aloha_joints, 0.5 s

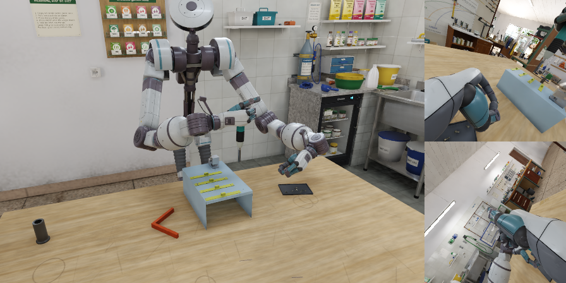R joints 50 16 -24 91 107 -62 30, 679 82 423, -55 84 3, 84 55 1, 0, tips 86 117 98, 32 52 87, 7 52 86. L joints 41 25 -5 71 88 -81 -11, 715 223 114, -35 -75 -55, -90 43 -1, 0, tips 24 -49 133, 28 -65 135, 9 -55 81. Torso joints 530. Base. Camera 1755 -470 752, -88 30 -37, 33 94 -1
[0.707, 0.436, -0.093, 1.245, 1.529, -1.407, -0.192, 0.00, 0.024, -0.049, 0.133, 0.028, -0.065, 0.135, 0.009, -0.055, 0.081, 0.881, 0.286, -0.423, 1.595, 1.861, -1.083, 0.523, 0.00, 0.086, 0.117, 0.098, 0.032, 0.052, 0.087, 0.007, 0.052, 0.086, 0.530, 0.000, 0.000, 0.000]

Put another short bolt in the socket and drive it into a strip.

[0.653, 0.328, -0.017, 1.236, 1.657, -1.370, 0.081, 0.00, 0.024, -0.051, 0.132, 0.028, -0.063, 0.134, 0.009, -0.055, 0.081, 0.922, 0.211, -0.523, 1.579, 1.783, -0.983, 0.558, 0.00, 0.083, 0.118, 0.098, 0.032, 0.054, 0.080, 0.007, 0.054, 0.079, 0.531, 0.000, 0.000, 0.000]
